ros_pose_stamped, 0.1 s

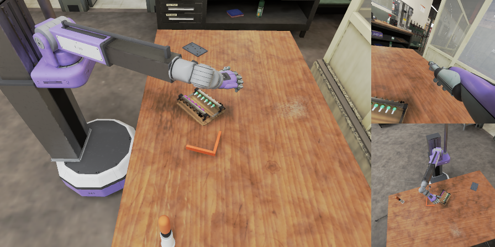R 794 -248 1003, 4 37 -93, 88 43 21, 0, tips 64 95 80, 23 89 110, 5 93 116, -14 87 111, -33 76 96. Base. Camera 653 -1021 1655, -1 66 -75, 100 2 0
pose: {position: {x: 0.7939, y: -0.2475, z: 1.0034}, orientation: {x: -0.506, y: -0.841, z: -0.174, w: 0.080}}
gripper: {position: 0.0000}
thumb: {thumb_x: 0.0642, thumb_y: 0.0955, thumb_z: 0.0797}
index: {index_x: 0.0232, index_y: 0.0886, index_z: 0.1099}
middle: {middle_x: 0.0052, middle_y: 0.0928, middle_z: 0.1163}
ring: {ring_x: -0.0137, ring_y: 0.0868, ring_z: 0.1109}
little: {little_x: -0.0327, little_y: 0.0762, little_z: 0.0960}
base: {forward: 0.0000, left: 0.0000, turn_left: 0.000}

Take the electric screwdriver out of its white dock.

pose: {position: {x: 0.7819, y: -0.2887, z: 1.0394}, orientation: {x: -0.542, y: -0.805, z: -0.229, w: 0.074}}
thumb: {thumb_x: 0.0647, thumb_y: 0.0961, thumb_z: 0.0801}
index: {index_x: 0.0232, index_y: 0.0891, index_z: 0.1098}
middle: {middle_x: 0.0051, middle_y: 0.0929, middle_z: 0.1163}
ring: {ring_x: -0.0141, ring_y: 0.0866, ring_z: 0.1106}
little: {little_x: -0.0327, little_y: 0.0763, little_z: 0.0960}
base: {forward: 0.0000, left: 0.0002, turn_left: 0.000}
